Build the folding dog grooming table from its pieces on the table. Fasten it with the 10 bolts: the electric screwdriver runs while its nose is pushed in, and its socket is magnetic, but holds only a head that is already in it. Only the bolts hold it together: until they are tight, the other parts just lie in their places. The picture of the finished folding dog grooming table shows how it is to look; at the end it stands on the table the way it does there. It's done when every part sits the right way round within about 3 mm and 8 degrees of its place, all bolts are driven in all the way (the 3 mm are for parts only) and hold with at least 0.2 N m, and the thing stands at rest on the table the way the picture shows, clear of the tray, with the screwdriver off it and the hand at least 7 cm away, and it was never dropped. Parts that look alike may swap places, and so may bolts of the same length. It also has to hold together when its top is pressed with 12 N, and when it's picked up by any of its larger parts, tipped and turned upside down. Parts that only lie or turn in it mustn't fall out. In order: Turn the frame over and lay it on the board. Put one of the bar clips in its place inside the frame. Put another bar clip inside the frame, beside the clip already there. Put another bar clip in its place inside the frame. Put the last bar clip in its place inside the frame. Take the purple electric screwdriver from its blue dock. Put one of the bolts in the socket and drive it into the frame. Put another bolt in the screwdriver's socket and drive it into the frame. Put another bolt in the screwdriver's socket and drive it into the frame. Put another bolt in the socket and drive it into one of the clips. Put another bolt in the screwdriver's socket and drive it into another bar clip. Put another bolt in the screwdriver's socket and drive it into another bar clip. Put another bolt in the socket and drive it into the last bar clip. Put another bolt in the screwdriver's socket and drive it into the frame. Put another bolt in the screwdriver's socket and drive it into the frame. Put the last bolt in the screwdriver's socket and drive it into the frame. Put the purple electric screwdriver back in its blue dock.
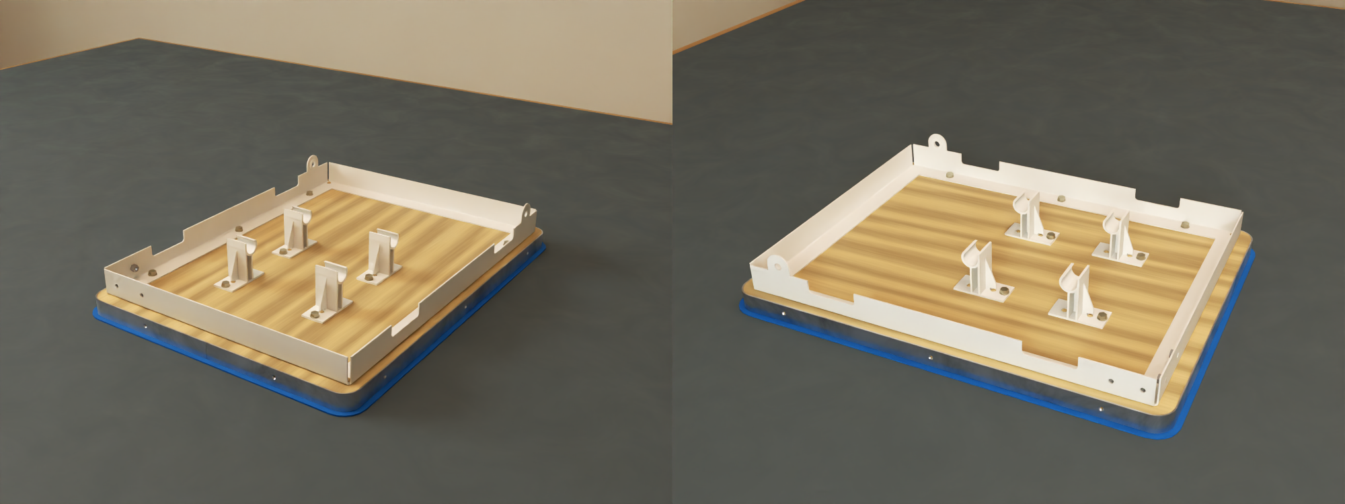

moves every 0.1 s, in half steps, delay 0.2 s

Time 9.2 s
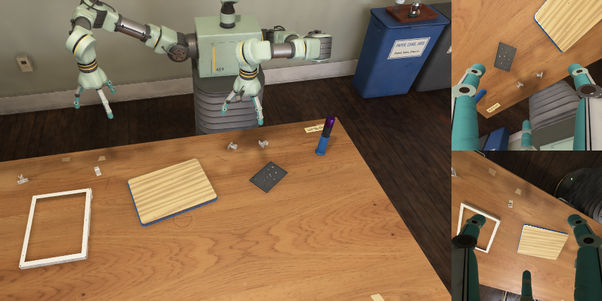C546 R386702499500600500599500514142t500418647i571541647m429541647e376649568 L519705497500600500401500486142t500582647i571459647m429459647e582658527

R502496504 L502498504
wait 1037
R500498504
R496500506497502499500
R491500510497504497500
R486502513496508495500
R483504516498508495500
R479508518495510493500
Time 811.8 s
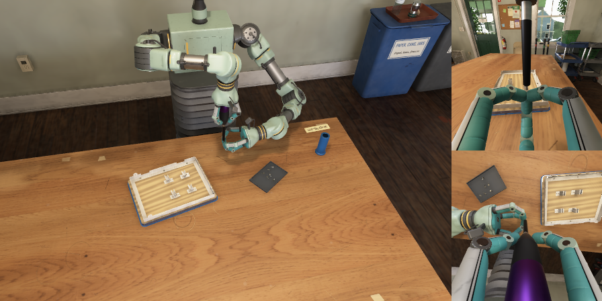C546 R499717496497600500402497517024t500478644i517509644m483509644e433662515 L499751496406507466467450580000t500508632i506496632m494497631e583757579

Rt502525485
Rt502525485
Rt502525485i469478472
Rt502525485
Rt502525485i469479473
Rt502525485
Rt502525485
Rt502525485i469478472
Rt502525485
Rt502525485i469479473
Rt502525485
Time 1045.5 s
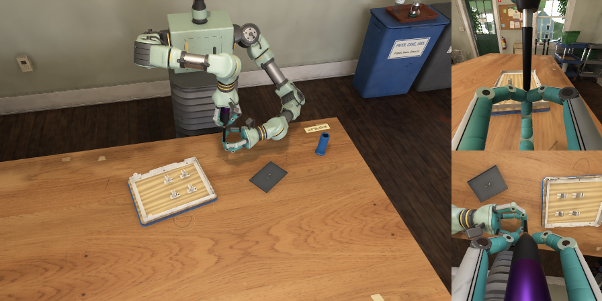C546 R500719496498600498401498514024t500478645i517508644m483508644e433660517 L499751496406507467468449580000t500508631i507496631m494496631e582758579

Rt502526485
Rt502526485
Rt502526485
Rt502526485
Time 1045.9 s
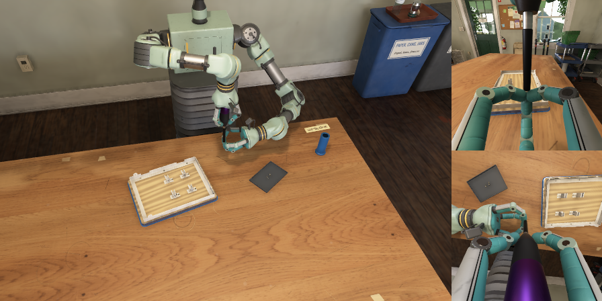C546 R500719496498600498401498514024t500478645i517508644m483508644e433660517 L499751496406507467468450580000t500508631i507496631m494496631e582758579

Rt502526485m522487485
Rt502526485
Rt502526485
Rt502526485
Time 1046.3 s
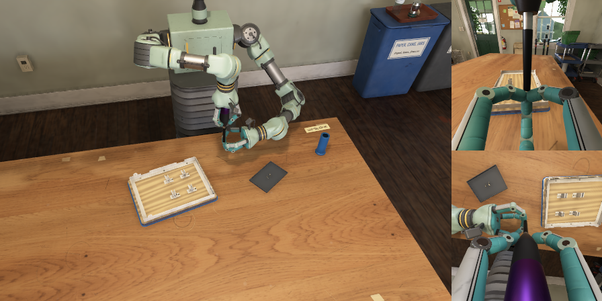C546 R500719496498600498401498514024t500478645i517508644m483508644e433660517 L499751496406507467468449580000t500508631i507496631m494496631e582758579

Rt502526485
Rt502526485
Rt502526485
Rt502526485
R497498503t502526485
Rt502526485
Rt502526485
Rt502525485i470479474
R499492503t502525485
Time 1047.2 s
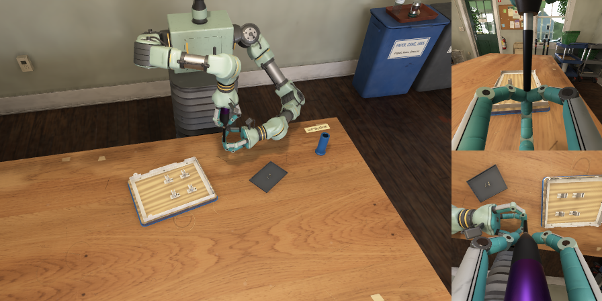C546 R500719496498600498401498514024t500478645i517508644m483508644e433660517 L499751496406507467468449580000t500508631i507496631m494496631e582758579

R499488503t502526485i469479473
R499482503t502526485
R497480503t502525485
R495478504t502525485
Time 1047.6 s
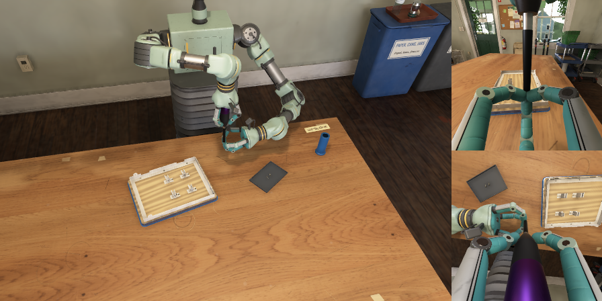C546 R500719496497600498401498514024t500478645i517508644m483508644e433660517 L499751496406507467468449580000t500508631i507496631m494496631e582758579

R495478504t502526485 L496498502t500497499i496502498m503502498
R494480507t502526485i469479472 Li495503497m504502497
R499502503t502526485 Lt500496498i494503496m505503497
Rt502526485i469479473 L499496503i494504496
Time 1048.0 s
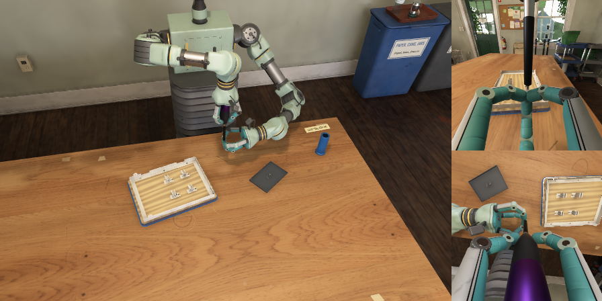C546 R500716497498600498401498514024t500478645i517508644m483508644e433658517 L499751496406507467468449580000t500508631i507496631m494496631e582758579

Rt502526485 Lm505503497
Rt502526485 Lt500496497
Rt502526485 Li493504495m505503496
Rt502526485
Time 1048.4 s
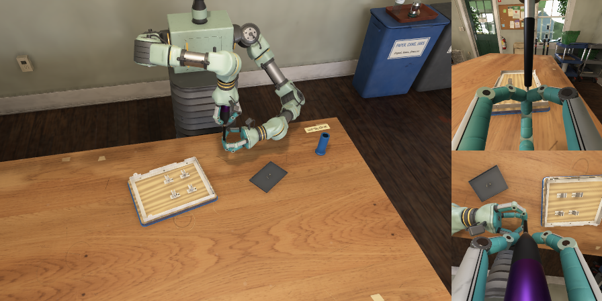C546 R500717497498600498401498514024t500478645i517508644m483508644e433658517 L499751496406507467468449580000t500508632i507496632m494496631e582758579

Rt502526485
Rt502526485
Rt502526485
Rt502526485
Rt502526485
Rt502526485
Rt502526485
Rt502526485
Rt502526485
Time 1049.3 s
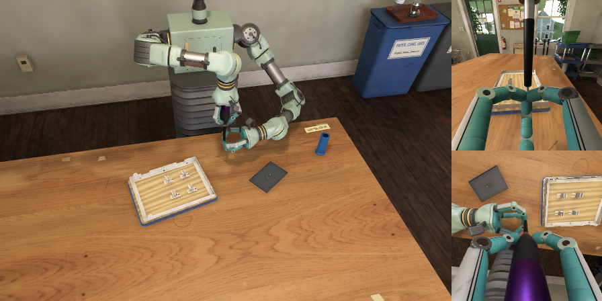C546 R500717497498600498401498514024t500478645i517508644m483508644e433658517 L499751496406507467468449580000t500508632i507496632m494496631e582758579

Rt502526485
Rt502526485
Rt502526485
Rt502526485
Rt502526485
Rt502526485
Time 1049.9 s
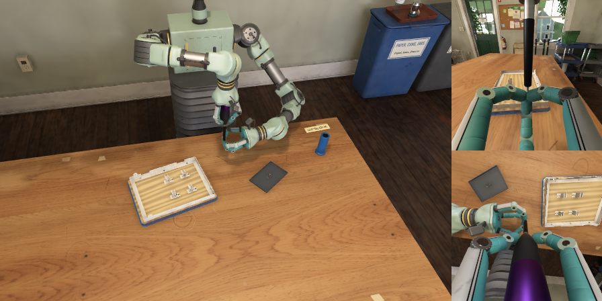C546 R500717497498600498401498514024t500478645i517508644m483508644e433658517 L499751496406507467468449580000t500508632i507496632m494496631e582758579

Rt502526485
Rt502526485
Rt502526485
Rt502526485
Rt502526485
Rt502526485
Rt502526485
Rt502526485
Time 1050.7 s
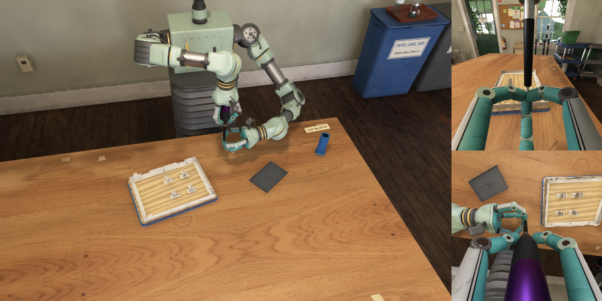C546 R500717497498600498401498514024t500478645i517508644m483508644e433658517 L499751496406507467468449580000t500508632i507496632m494496631e582758579

Rt502526485
Rt502526485
Rt502526485
Rt502526485
Rt502526485
Rt502526485
Rt502526485
Rt502526485
Rt502526485
Rt502526485
Rt502526485
Rt502526485
Rt502526485
Rt502526485
Rt502526485
R496490502t502526485 L504498505i494504496m505503497
R496478502t502526485 L525500511t500498499i497502498m502501499
R497470503t502526485 L545502517t500504500i502499500m496498501
Rt502526485 L558504523t500506501i505497501m494497501
